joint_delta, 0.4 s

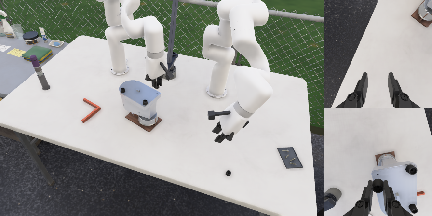R joints 52 7 -2 103 1 68 -11, 397 70 264, 2 3 -100, 87 -49 0, 21. L joints 10 9 -31 112 33 63 -104, 566 410 213, 15 -39 -91, -93 -37 0, 40. Camera 1255 409 1010, -66 -24 -71, -34 94 0

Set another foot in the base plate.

R502518500480498523511479 L498636490435428428568500
